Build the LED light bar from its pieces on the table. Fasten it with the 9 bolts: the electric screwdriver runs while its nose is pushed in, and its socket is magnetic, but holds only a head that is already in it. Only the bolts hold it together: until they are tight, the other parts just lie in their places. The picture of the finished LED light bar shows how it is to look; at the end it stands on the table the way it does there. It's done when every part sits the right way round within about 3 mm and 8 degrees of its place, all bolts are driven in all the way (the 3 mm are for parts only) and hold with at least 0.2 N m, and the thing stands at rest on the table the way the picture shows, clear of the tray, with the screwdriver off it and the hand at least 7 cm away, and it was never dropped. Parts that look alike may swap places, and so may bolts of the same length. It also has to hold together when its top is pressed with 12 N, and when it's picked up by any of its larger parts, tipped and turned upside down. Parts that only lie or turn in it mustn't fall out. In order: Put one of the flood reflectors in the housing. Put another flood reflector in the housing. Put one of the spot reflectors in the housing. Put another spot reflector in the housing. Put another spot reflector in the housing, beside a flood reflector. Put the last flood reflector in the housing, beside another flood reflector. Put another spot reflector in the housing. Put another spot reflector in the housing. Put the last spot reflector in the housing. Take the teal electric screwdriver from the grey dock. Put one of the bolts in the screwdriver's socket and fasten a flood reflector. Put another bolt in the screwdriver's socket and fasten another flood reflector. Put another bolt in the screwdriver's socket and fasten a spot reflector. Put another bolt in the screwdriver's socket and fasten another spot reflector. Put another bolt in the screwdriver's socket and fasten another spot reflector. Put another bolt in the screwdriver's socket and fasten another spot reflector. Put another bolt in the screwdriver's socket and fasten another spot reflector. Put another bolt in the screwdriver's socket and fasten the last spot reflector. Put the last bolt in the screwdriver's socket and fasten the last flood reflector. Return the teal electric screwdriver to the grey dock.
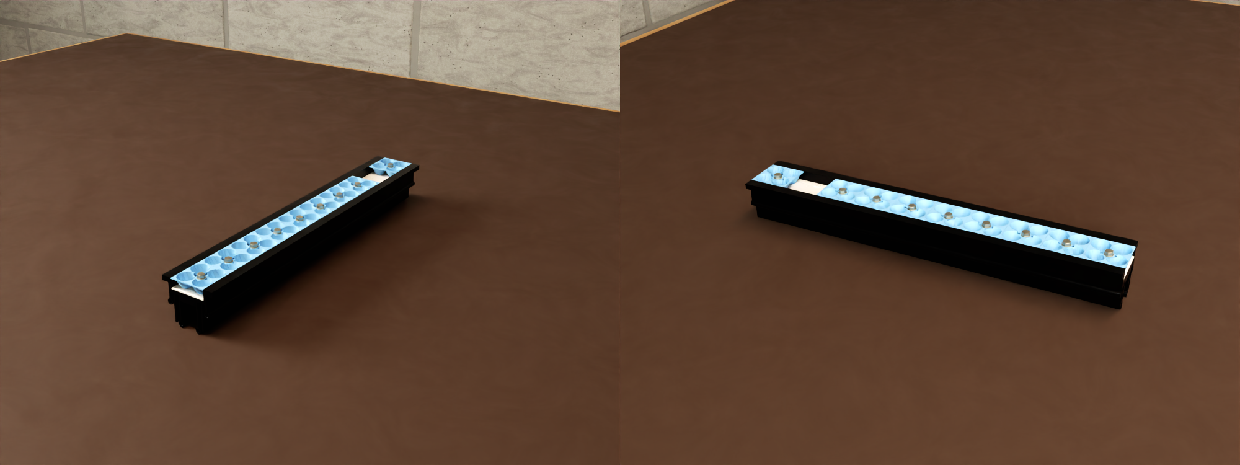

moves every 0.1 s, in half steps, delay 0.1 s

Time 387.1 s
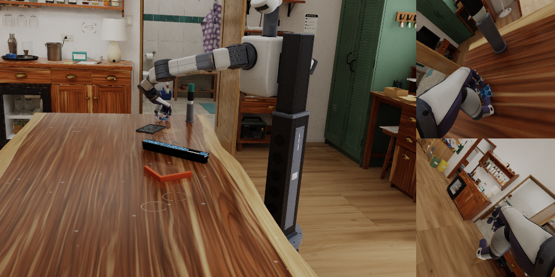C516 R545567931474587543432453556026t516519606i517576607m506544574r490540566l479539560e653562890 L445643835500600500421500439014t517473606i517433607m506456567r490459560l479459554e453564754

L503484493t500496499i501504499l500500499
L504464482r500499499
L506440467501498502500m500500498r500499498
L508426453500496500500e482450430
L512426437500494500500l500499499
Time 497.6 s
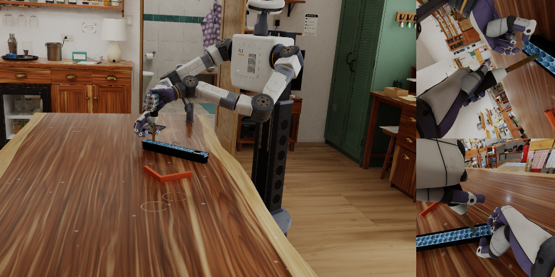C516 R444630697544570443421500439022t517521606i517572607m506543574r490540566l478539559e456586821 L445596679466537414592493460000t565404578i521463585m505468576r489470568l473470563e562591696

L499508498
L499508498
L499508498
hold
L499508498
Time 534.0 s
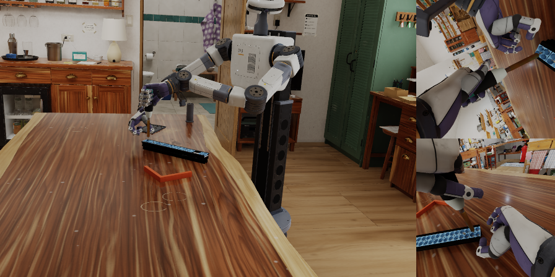C516 R437629702543570444420500439022t517521606i517572607m507543574r490541566l479539560e458589824 L439592684466537414591491460000t565404578i521465584m505469573r489472565l474470561e555582694

hold
hold
hold
hold
hold
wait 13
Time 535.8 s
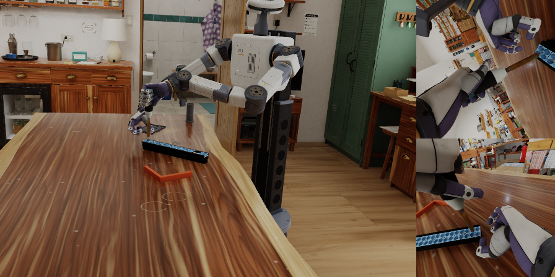C516 R437629702543570444420500439022t517521606i517572607m507543574r490541566l479539560e458589824 L439592684466537414591491460000t565404578i521465584m505469573r489472565l474470561e555582694

hold
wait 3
L500498500
L496502498
L493504497
L494506499
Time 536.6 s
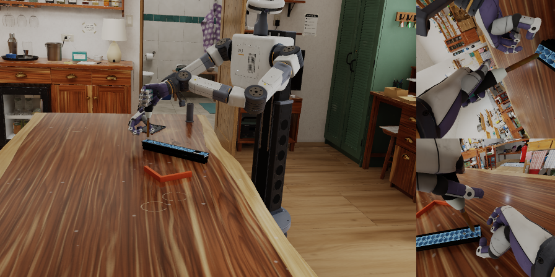C516 R437629702543570444420500439022t517521606i517572607m507543574r490541566l479539560e458589824 L438593683466537414591491460000t565404578i521465584m505469573r489472565l474470561e555582694

L498506501
L501506502
L501504502
L501502502
hold
L503502500
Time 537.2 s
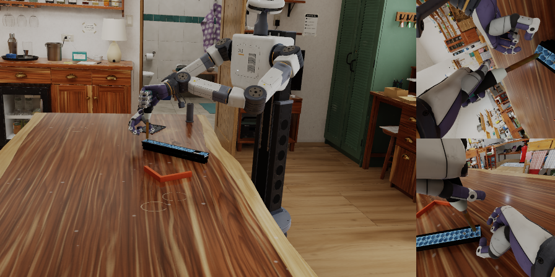C516 R437629702543570444420500439022t517521606i517572607m507543574r490541566l479539560e458589824 L438594683466537414591491460000t565404578i521465584m505469573r489472565l474470561e554582695

L502502499l500500498
L500502497
L499502498
L497500500i500501495
L497500502
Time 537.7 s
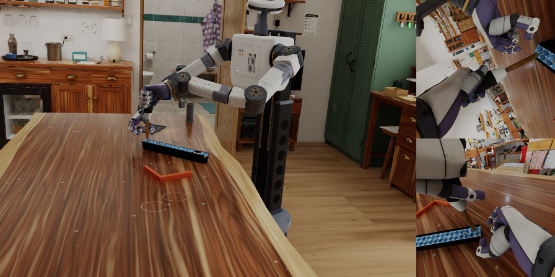C516 R437629702543570444420500439022t517521606i517572607m507543574r490541566l479539560e458589824 L438594683466538414591491460000t565404578i521465584m505469573r489472565l473470560e554582695

L498498504
L501498504
L504498502m500498493
L504498499
L502500496
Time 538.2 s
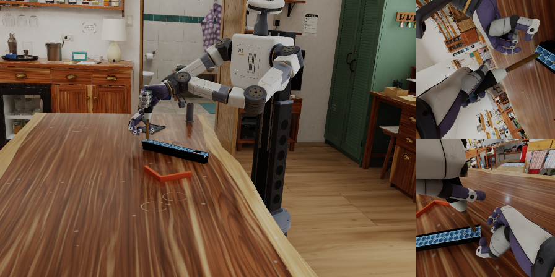C516 R437629702543570444420500439022t517521606i517572607m507543574r490541566l479539560e458589824 L438594683466537414591491460000t565404578i521465584m505470573r489472565l473470560e554582695

L499500496
L497500495i500501495
L494498499
L495500503
L499498506
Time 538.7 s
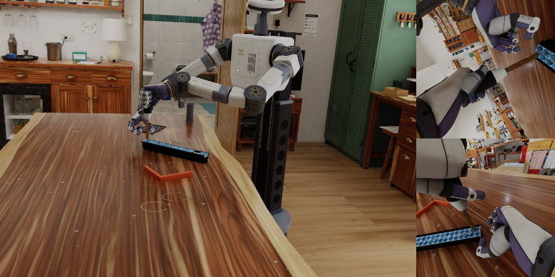C516 R437629702543570444420500439022t517521606i517572607m507543574r490541566l479539560e458589824 L437594683466538414591491460000t565404578i521465584m505470572r489472565l473470560e554582695

L503500505
L505500504
L504500499
L502500496
hold
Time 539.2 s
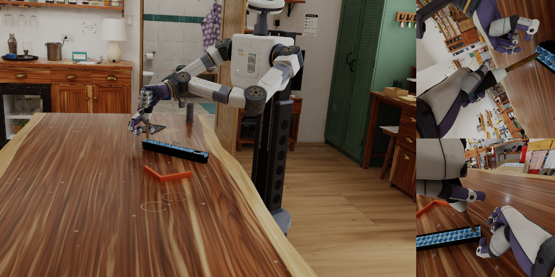C516 R437629702543570444420500439022t517521606i517572607m507543574r490541566l479539560e458589824 L438594683466537414591491460000t565404578i521465584m505470572r489472565l473470560e554582695

L500500497
hold
hold
Le499554543
hold
hold
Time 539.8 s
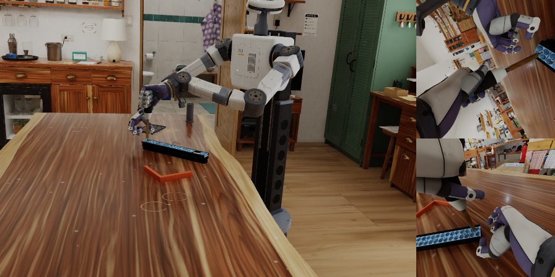C516 R437629702543570444420500439022t517521606i517572607m507543574r490541566l479539560e458589824 L438595683466538414591491460000t565404578i521465584m505470572r489472565l473470560e554589700

L500494500l500500498
L501500502
L501502502
Li500501495
L500502500
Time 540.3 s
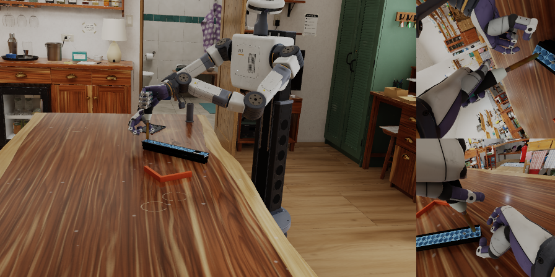C516 R437629702543570444420500439022t517521606i517572607m507543574r490541566l479539560e458589824 L438595683466537414591491460000t565404578i521465584m505470572r489472565l473471559e554589700

L500502503
hold
L500500503r500498495
L500500500
L499502498
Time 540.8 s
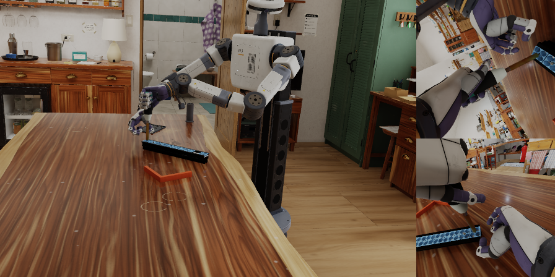C516 R437629702543570444420500439022t517521606i517572607m507543574r490541566l479539560e458589824 L438596683466537414591491460000t565404578i521465583m505470572r489472565l473471559e554590701

hold
L497500500
L497502502
hold
L501500504i500501495
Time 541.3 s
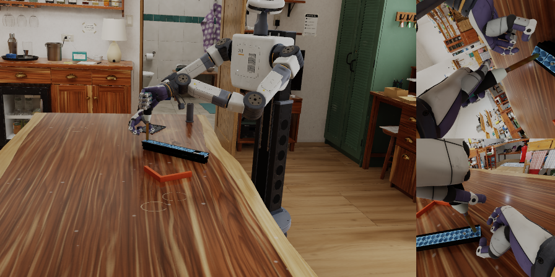C516 R437629702543570444420500439022t517521606i517572607m507543574r490541566l479539560e458589824 L437596683466538414591491460000t566404578i521466583m505470572r489472564l473471559e554589701

L502500503
L506500501
L504502499
L502500496
L497500495
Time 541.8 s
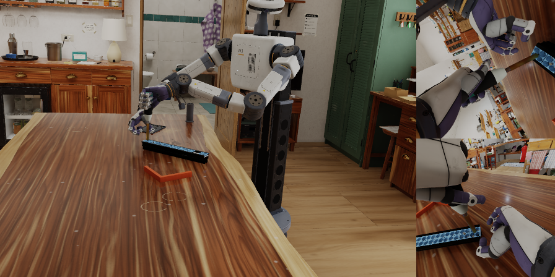C516 R437629702543570444420500439022t517521606i517572607m507543574r490541566l479539560e458589824 L438596683466537414591491460000t565404578i521466583m505470572r489472564l473471559e555590701

L493500497
L494500502
L496500505
L502500506
L505498507
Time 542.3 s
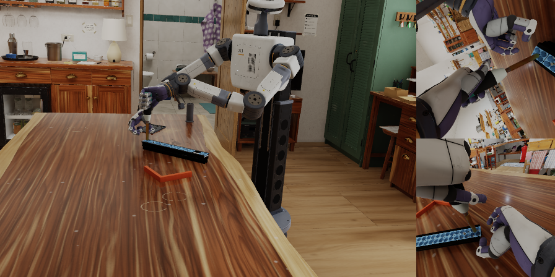C516 R437629702543570444420500439022t517521606i517572607m507543574r490541566l479539560e458589824 L437596683466538414591490460000t566404578i521466583m505470572r489472564l473471559e554589701

L506500501
L502500496
hold
hold
hold
hold
